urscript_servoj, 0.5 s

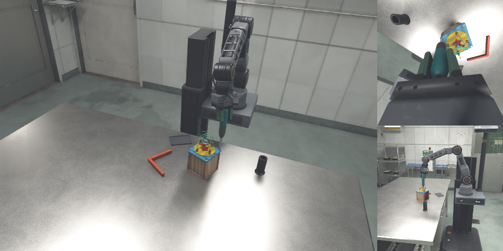R joints 89 14 100 11 58 129, 98 -462 291, 16 -15 -98, -68 -74 0, 30. Torso joints 480. Base. Camera 269 -1441 872, -27 80 -54, 94 35 5
servoj([1.5490, 0.2505, 1.7389, 0.1855, 1.0143, 2.2503])
rq_move(173)
set_torso([0.480])
set_base([0.000, 0.000, 0.0000])

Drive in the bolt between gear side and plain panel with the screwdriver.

servoj([1.5482, 0.2450, 1.7293, 0.1732, 1.0275, 2.2588])
rq_move(255)
set_base([0.000, 0.000, -0.0002])
